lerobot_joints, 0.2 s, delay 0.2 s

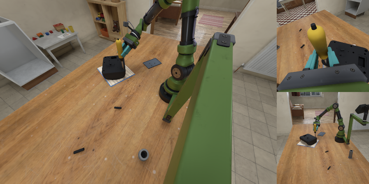R joints 31 15 4 117 35 86 26, 380 13 203, 29 80 -53, 94 -34 0, 33. Camera 16 436 537, 29 -51 -81, -87 -49 0
{"j1.pos": 30.6, "j2.pos": 15.2, "j3.pos": 4.4, "j4.pos": 117.3, "j5.pos": 35.2, "j6.pos": 86.1, "j7.pos": 25.6, "grip.pos": 35}

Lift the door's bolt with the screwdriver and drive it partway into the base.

{"j1.pos": 30.4, "j2.pos": 15.4, "j3.pos": 4.5, "j4.pos": 117.4, "j5.pos": 35.7, "j6.pos": 85.8, "j7.pos": 25.5, "grip.pos": 0}
